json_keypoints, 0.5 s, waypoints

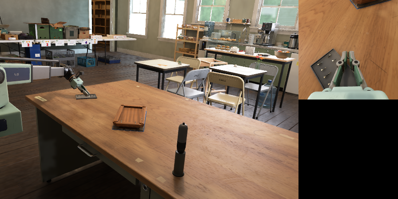R 756 398 43, 31 -72 -62, -92 -40 0, 6. Base. Camera -146 -1109 578, 68 66 -31, 71 -70 6
{"arm": {"points": [718.5, 485.0, 117.3, 768.2, 403.7, 43.3, 744.4, 393.3, 43.3]}, "base": [0.0, 0.0, 0.000]}

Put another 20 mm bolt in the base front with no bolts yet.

{"arm": {"points": [701.3, 215.4, 190.8, 725.0, 186.3, 76.4, 706.4, 178.1, 76.4]}}
